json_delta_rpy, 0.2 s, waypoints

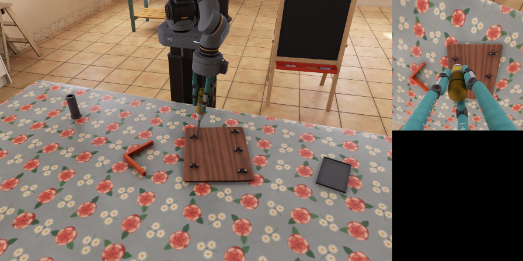R 490 223 171, 4 -11 -99, -86 50 -8, 36. Base. Camera 1403 489 766, -76 -24 -60, -29 96 -1

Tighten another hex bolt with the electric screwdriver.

{"arm": {"position": {"x": -3.8, "y": 13.1, "z": -3.2}, "rotation": {"roll": -4.0, "pitch": -1.6, "yaw": 0.3}, "grip": 0.00}, "base": {"forward": 0.0, "left": 0.1, "turn_left": 0.0}}
